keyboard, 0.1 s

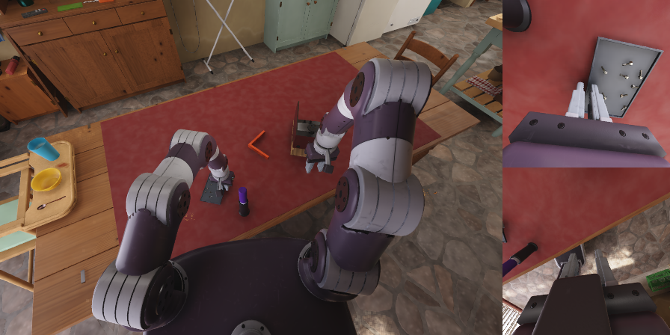R 230 667 424, 0 100 0, 99 0 13, 34. L -122 892 464, 2 100 7, -98 0 20, 13. Base. Camera 1672, 0 84 54, 100 0 0

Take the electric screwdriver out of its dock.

L> r14 x3
